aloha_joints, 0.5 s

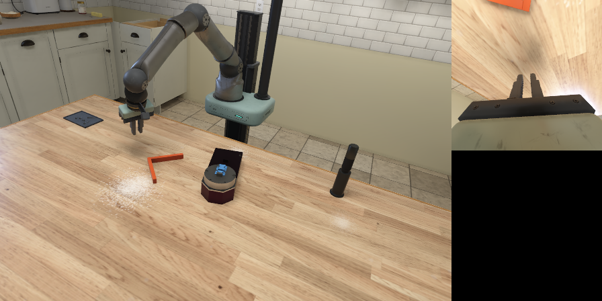R joints 5 46 2 77 -17 67 -61, 624 -90 81, -16 -23 -96, 91 -41 -5, 15. Torso joints 430. Base. Camera 1331 615 617, -77 -36 -53, -47 88 8
[0.082, 0.800, 0.035, 1.342, -0.297, 1.177, -1.073, 0.14, 0.430, 0.000, 0.000, 0.000]

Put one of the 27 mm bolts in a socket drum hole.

[0.273, 0.857, -0.029, 1.245, -0.058, 1.191, -0.798, 0.14, 0.430, 0.000, 0.000, 0.000]
